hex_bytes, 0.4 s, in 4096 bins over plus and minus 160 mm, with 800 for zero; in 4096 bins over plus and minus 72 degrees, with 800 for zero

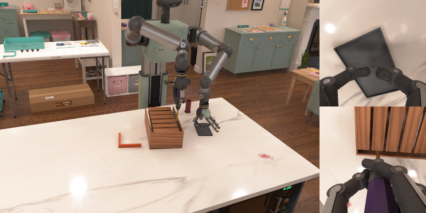R 149 692 1411, 2 100 -4, -27 5 96, 23, tips 0 -10 144, 23 -9 141, 0 31 146, -23 -9 141. L 330 940 1543, 6 100 -2, -92 6 39, 8, tips 0 14 128, 23 -102 129, 0 -12 130, -23 -102 129. Base. Camera 1729, 2 46 89, 100 -5 0

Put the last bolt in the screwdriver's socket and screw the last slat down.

800800800800800800EF18008008008008008008008008008007F18067F480C87E7FF7F97D8EFA800800800800800800800800800800800800800800800
